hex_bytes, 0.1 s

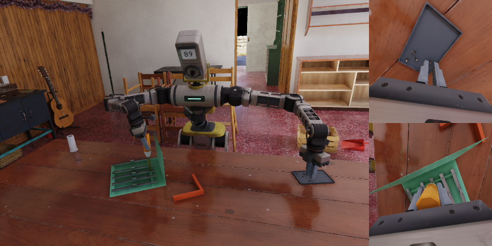R -209 506 1005, 27 96 1, 6 -1 -100, 33. L 513 620 867, -1 100 0, 35 1 -94, 12. Base. Camera 1417, -2 37 93, 100 6 0

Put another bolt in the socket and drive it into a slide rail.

800800800800800800CB7800800800800800800E4B800800800
